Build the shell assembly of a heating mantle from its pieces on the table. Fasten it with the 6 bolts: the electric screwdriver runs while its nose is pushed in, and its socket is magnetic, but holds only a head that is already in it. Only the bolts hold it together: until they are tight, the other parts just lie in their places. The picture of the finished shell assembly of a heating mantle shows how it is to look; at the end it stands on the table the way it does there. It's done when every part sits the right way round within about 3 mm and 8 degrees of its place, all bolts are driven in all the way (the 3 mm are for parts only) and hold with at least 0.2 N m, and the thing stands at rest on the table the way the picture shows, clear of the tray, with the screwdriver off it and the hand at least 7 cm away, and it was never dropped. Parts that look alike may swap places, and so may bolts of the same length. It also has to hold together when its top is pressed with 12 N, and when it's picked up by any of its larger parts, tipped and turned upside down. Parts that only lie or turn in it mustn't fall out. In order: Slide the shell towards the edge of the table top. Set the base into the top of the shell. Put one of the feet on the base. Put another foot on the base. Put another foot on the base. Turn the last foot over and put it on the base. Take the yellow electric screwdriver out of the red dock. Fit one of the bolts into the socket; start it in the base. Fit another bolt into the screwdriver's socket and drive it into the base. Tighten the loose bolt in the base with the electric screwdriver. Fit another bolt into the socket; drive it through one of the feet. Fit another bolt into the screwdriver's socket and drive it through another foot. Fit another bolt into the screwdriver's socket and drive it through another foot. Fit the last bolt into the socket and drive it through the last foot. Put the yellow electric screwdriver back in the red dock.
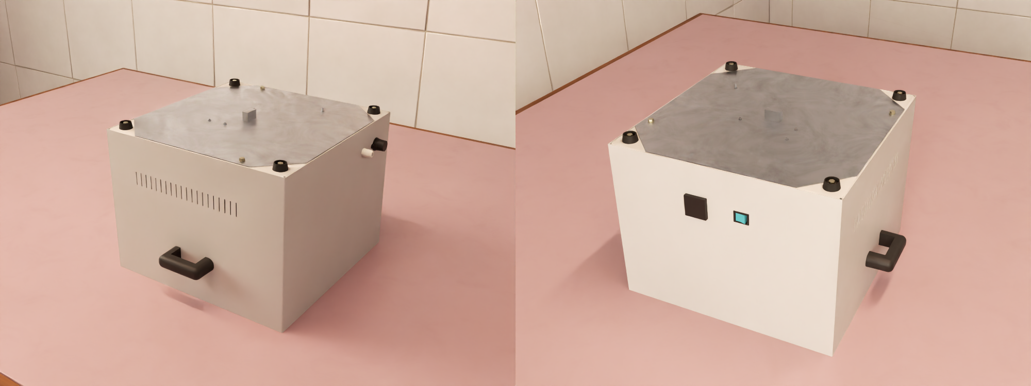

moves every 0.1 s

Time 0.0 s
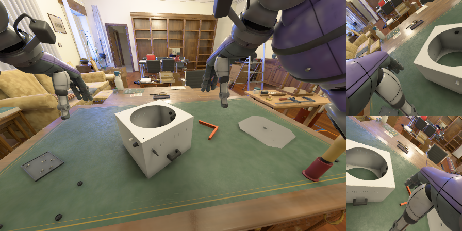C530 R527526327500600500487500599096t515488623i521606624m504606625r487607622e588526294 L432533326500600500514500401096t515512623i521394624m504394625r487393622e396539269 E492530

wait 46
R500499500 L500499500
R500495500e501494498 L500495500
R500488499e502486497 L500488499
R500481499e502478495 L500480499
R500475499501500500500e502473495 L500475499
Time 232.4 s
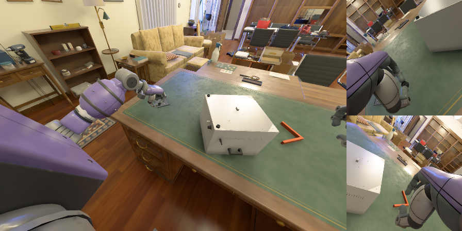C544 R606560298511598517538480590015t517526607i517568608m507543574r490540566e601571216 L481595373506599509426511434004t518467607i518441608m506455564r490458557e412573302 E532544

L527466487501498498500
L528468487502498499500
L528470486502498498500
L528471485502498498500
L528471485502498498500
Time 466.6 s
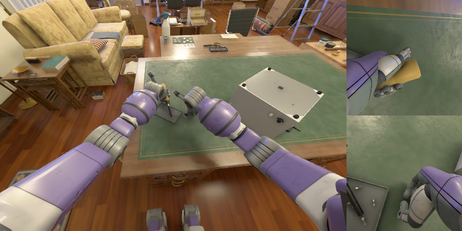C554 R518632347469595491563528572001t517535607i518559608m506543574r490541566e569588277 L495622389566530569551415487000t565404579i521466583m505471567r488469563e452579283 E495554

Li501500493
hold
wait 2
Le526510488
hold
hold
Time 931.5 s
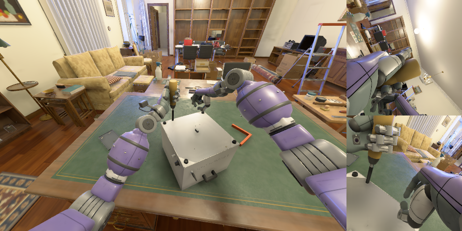C537 R528579369479598502445486582002t518535607i518559608m507543574r490540566e577560285 L511551366591464519521500402000t566405579i521469578m505473564r489473555e443599272 E507538

L500503501
L500503500
L501503500
hold
hold
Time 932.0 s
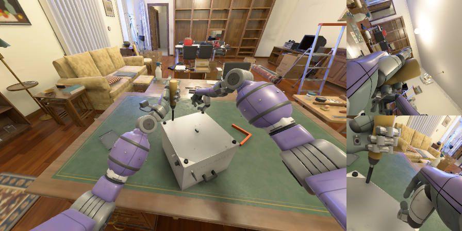C537 R528579369479598502445486582002t518535607i518559608m507543574r490540566e577560285 L512551366592465519521500402000t566405579i521469578m505473564r489473555e444599272 E507538

L500503500
hold
hold
hold
L500503500
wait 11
Le504502497
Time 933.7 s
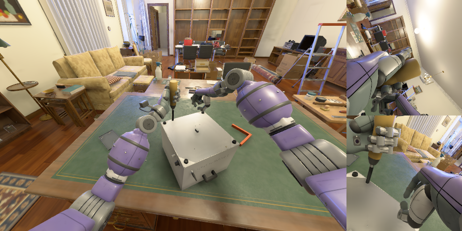C537 R528579369479598502445486582002t518535607i518559608m507543574r490540566e577560285 L512551366592465519521500402000t566405579i521469578m505473564r489473555e443599273 E507538

hold
hold
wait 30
L500502500
L499501500
L499499500e496500501
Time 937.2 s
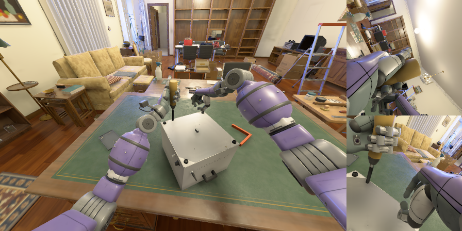C537 R528579369479598502445486582002t518535607i518559608m507543574r490540566e577560285 L511551366592465519520500402000t566405579i521469578m505473564r489473555e445599272 E507538

L499498500
L499497500
L499495500
L499493500
hold
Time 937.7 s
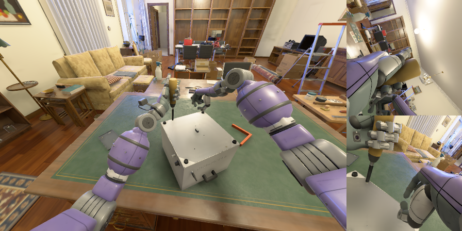C537 R528579369479598502445486582002t518535607i518559608m507543574r490540566e577560284 L511549366591464519521500402000t566405579i521469578m505473563r489473554e444599272 E507538

L500498499
hold
hold
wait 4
L500495500
L500489500e502497504
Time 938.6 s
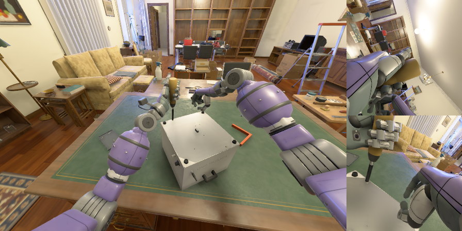C537 R528579369479598502445486582002t518535607i518559608m507543574r490540566e577560284 L511548366591464519521499402000t566405579i521469578m505473563r489473554e446599272 E507538

L500483500
L499480500e501495508
L500481500e498494509
L500482500e496493509
L500488500
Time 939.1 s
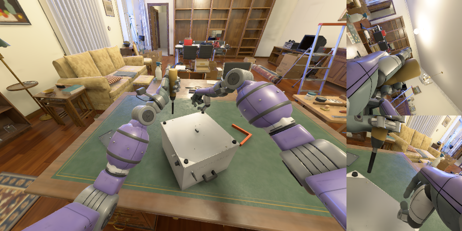C537 R528579369479598502445486582002t518535607i518559608m507543574r490540566e577560284 L511539366591464519521500402000t566405579i521469578m505473563r489473554e446596276 E507538

L500494500
hold
L500499500
hold
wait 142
B500501500
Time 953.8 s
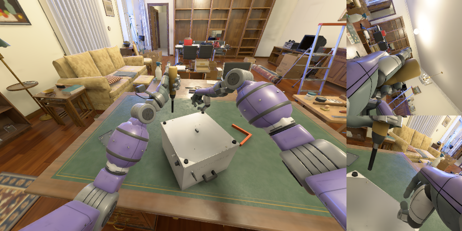C537 R528579369479598502445486582002t518535607i518559608m507543574r490540566e577560284 L511538366591464519521500402000t566405579i521469578m505473563r489473554e446596277 E507538

B500504500
B501507500
B501510500
B501513500
B501516500
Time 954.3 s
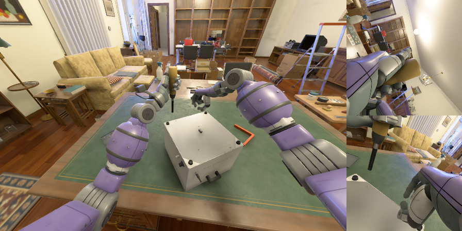C537 R528579369479598502445486582002t518535607i518559608m507543574r490540566e577560284 L511538366591464519521499402000t566405579i521469578m505473563r489473554e446596277 E507538

B501519500
B501521500
B502524500
B502526500
B502528500
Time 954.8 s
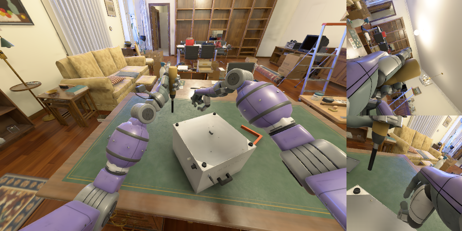C537 R528579369479598502445486582002t518535607i518559608m507543574r490540566e578560284 L511538366591464519521499402000t566405579i521469578m505473563r489473554e447596276 E507538

B502530500
B503532500
B503534500
B503536500
B503537500
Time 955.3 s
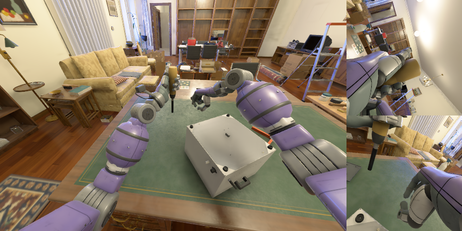C537 R528579369479598502445486582002t518535607i518559608m507543574r490540566e579560284 L511538366591464519521499402000t566405579i521469578m505473563r489473554e448596276 E507538

B503538500
B503538500
B503539500
B503540500
B503542500
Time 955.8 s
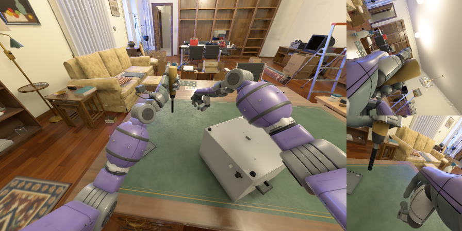C537 R528579369479598502445486582002t518535607i518559608m507543574r490540566e579560284 L511538366591464519521500402000t566405579i521469578m505473563r489473554e448596276 E507538

B503541500
B503540500
B503540500
B503540500
B503540500
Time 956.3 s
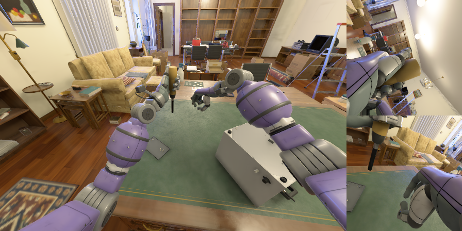C537 R528579369479598502445486582002t518535607i518559608m507543574r490540566e579560284 L511538366591464519521500402000t566405579i521469578m505473563r489473554e448596276 E507538

B503539500
B503538500
B503536500
B502535500
B502533500
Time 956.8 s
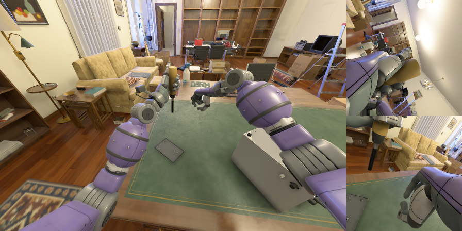C537 R528579369479598502445487582002t518535607i518559608m507543574r490540566e579560284 L511538366591464519521499402000t566405579i521469578m505473563r489473554e448596276 E507538

B502531500
B502529500
B502527500
B502525500
B502523500
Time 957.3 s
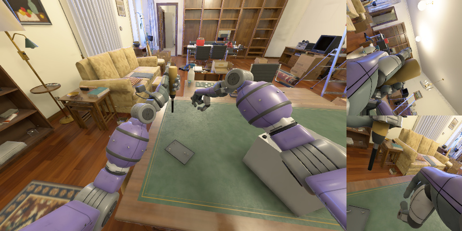C537 R528579369479598502445486582002t518535607i518559608m507543574r490540566e578560284 L511538366591464519521500402000t566405579i521469578m505473563r489473554e447596276 E507538

B502520499
B502517500
B501514500
B501511500
B500508500
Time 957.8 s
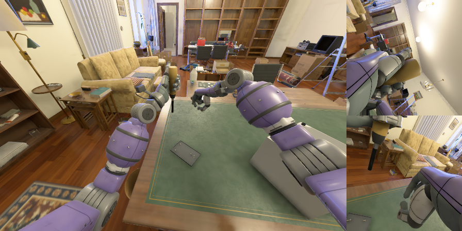C537 R528579369479598502445486582002t518535607i518559608m507543574r490540566e578560284 L511538366591464519521500402000t566405579i521469578m505473563r489473554e446596277 E507538

B500506500
hold
hold
hold
hold
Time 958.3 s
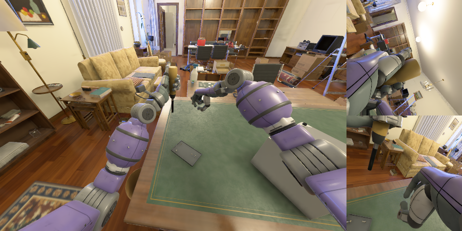C537 R528579369479598502445486582002t518535607i518559608m507543574r490540566e577560284 L511538366591464519521500402000t566405579i521469578m505473563r489473554e445596277 E507538

hold
hold
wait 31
E499501
E488515
E470538
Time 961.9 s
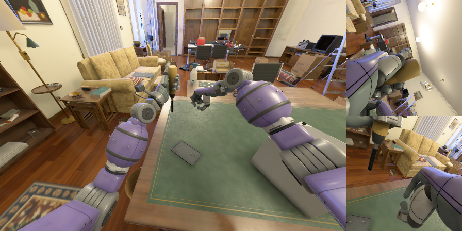C538 R527579370479598502444486582002t518535607i518559608m507543574r490540566e576560285 L510537366591464520521500402000t566405579i521469578m505473563r489473554e445596276 E507538

E453557
E451559
E465542
hold
hold
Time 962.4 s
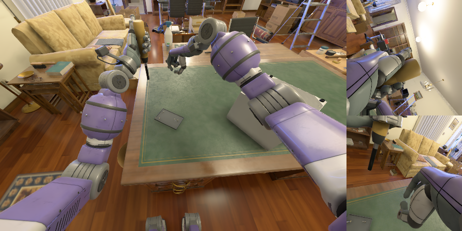C552 R499574375479598498429486569002t518535607i518559608m507543574r490540566e564555302 L483533369585464538540499409000t566405579i521469578m505473563r489473554e437591268 E495552

hold
hold
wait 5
Rt500499500i500501500
R500499498500503500500t500498500i500502500 L499505503497500500500
R500498494499508499500 L498512506494500499500e493499499
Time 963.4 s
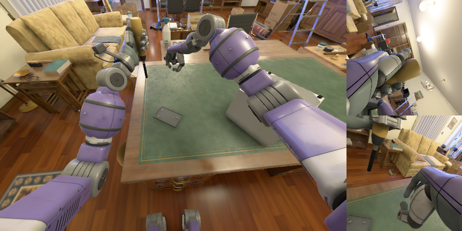C552 R498574375479598498430487571003t518534607i518560608m507543574r490540566e564555303 L481534370585465539541497409000t566405579i521469578m505473563r489473554e437591267 E495553

R501502491498513498500 L495518508492501497500
R501509490498517498500 L494521509491501497500e488497499
R501515490497519498500 L494524511489501497500
R501517490497519498500 L494524513488501497500
R501518490497519497500 L495525512488501497500
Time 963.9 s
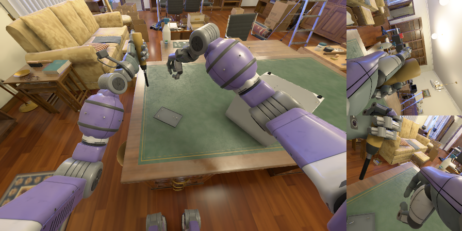C552 R498580370483598499456493589004t518533607i518561608m507543574r490540566e567561300 L478547376583467544538478410000t566405579i521469578m505473563r489473554e433590267 E495553

R501518490498519497500 L494525512488500497500e499499501
R501519489498519497500 L493525512488500496500
R502519489497520498500 L493525512488501496500
R501519489497519498500 L495526512488501497500
R501520489497519497500 L495526512488501497500
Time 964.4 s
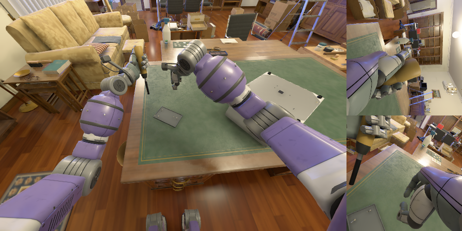C552 R499590365487599500489499599004t518533607i518561608m507543574r490540566e566567296 L475560382582471550535457417000t566405579i521469578m505473563r489473554e432589268 E495553

R501520489498519497500 L495525512488501497500
R502522489498520497500 L494525512488501497500
R502522489498519497500 L494524513488500497500
R501523488498519497500 L492524513488500496500
R501523489499519497500 L493524512488501496500
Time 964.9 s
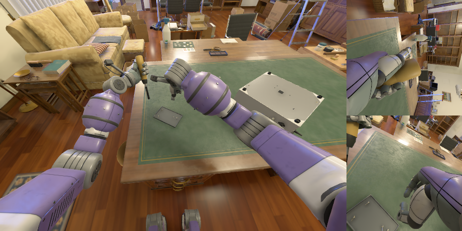C552 R500602359492600500525502597004t518533607i518561608m507543574r490540566e560574294 L472574389580475554529438428000t566405579i521469578m505473563r489473554e433587272 E495553

R501524488499520497500 L494527513487501497500
R501524488499519497500e486509495 L495524512488501497500
R502525488499519498500 L495524512488501497500
R502526487499520498500 L493525512488500497500
R502527486499520497500 L493527514487500497500
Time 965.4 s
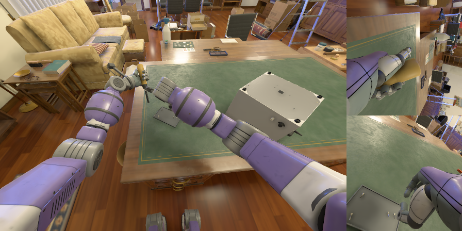C552 R501615352496600500558502582004t518533607i518561608m507543574r490540566e552580290 L469588396580482557524422442000t566405579i521469578m505473563r489473554e434582278 E495553

R502528487500519497500 L494524512488501497500
R502531487500519497500 L495520511490501497500
R501531490499515498500 L494518509491500498500
R500528494499508499500 L496517509491500499500
R500520497500503499500 L497511506494500499500
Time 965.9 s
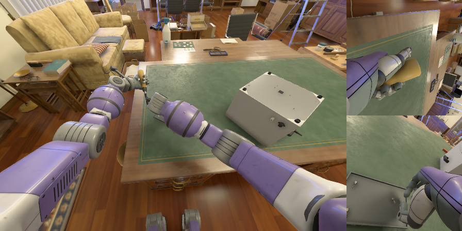C552 R502630347500600500576500565004t518533607i518561608m507543574r490540566e544585285 L466598401580487559518412456000t566405579i521469578m505473563r489473554e438572287 E495553

L500504503497500500500
hold
L500499500
R501500500
hold
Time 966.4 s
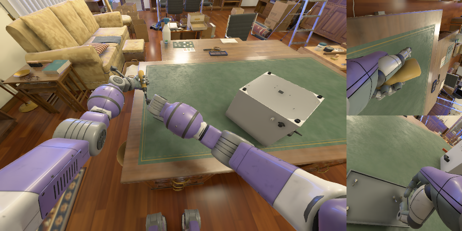C552 R502631347500600500576500565004t518533607i518561608m507543574r490540566e543585284 L466599401580488559518412457000t566405579i521469578m505473563r489473554e438571288 E495553

hold
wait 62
R499502502
R498507506500501501500
R497510508
R498511507e495496504
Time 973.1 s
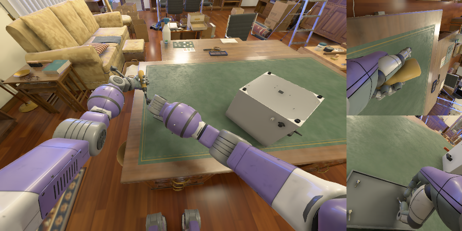C552 R501634350500600500577500564004t518533607i518561608m507543574r490540566e541585285 L466599401580488559518412457000t566405579i521469578m505473563r489473554e438571288 E495553

R498509504
hold
hold
hold
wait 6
R500501500
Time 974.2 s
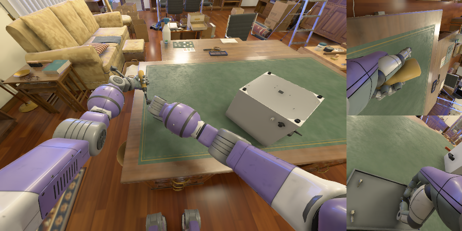C552 R501636350500600500577500564004t518533607i518561608m507543574r490540566e540584285 L466599401580488559518412457000t566405579i521469578m505473563r489473554e438571288 E495553

hold
R500501500
hold
R500501500
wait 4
Ri499500501
hold
Ri499501501
Re489511486
hold
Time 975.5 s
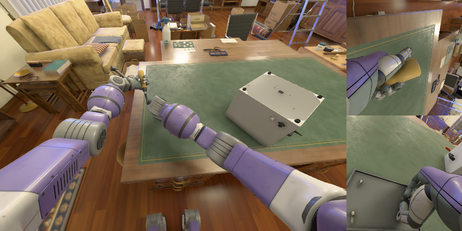C552 R501636350499600500577501564005t518533607i518561608m507543574r490540566e539586283 L466599401580488559518412457000t566405579i521469578m505473563r489473554e438571288 E495553

hold
hold
Rt500504499i500496500
Rt500505499i501495500
hold
Rt500502500i501495500
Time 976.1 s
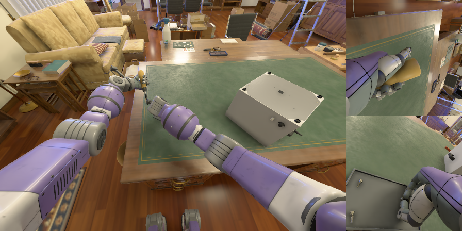C552 R501636351500600500577500564000t518537606i519557607m507543574r490540566e538587282 L466598401580488559518412457000t566405579i521469578m505473563r489473554e438571288 E495553

Ri500496500
Rt500501500i500496500
Rt500502500i500497500
Rt500504500
hold
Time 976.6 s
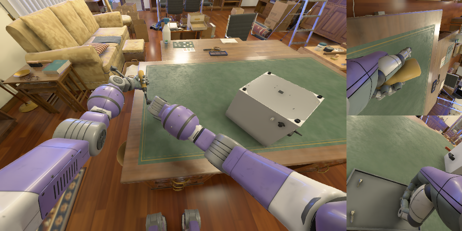C552 R501636351500600500577500564000t518538606i519552607m507543574r490540566e538587282 L466598401580488559518412457000t566405579i521469578m505473563r489473554e438571288 E495553

Rt500501499r500500499
Rt501502497i501497498m500500498r500500497
Rt501503497i501496497m500500497
Ri501495498m500500497r500500497
Rt500504498m500500497r500500497
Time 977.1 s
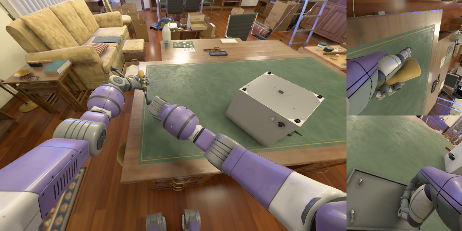C552 R501637350500600500577500564000t518538606i519552607m507543571r490541563e538587282 L466598401580488559518412457000t566405579i521469578m505473563r489473554e438571288 E495553

Rm500500497r500500497
Rt500504499i500497499m500500497r500500497
Rm500500497r500500497
R500499499500501500500m500500497r500501498
R500494497500503500500t500504498m500501498
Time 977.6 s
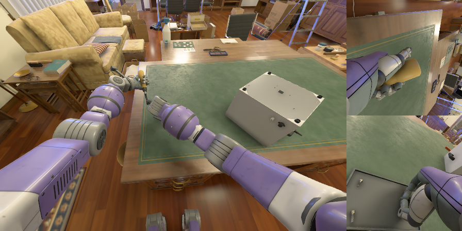C552 R501636350500600500577500564000t518538606i519552608m507544567r490541559e538587282 L466598401580488559518412457000t566405579i521469578m505473563r489473554e438571288 E495553

R499492493500508500500
R498494487500516500500t500504498i501496498e491497502
R498498484500521500500t500505497m500500499r500501499e490494505
R498500484500521500500m500500498r500501498e491493506
R498501486499517500500i501495497e493493506
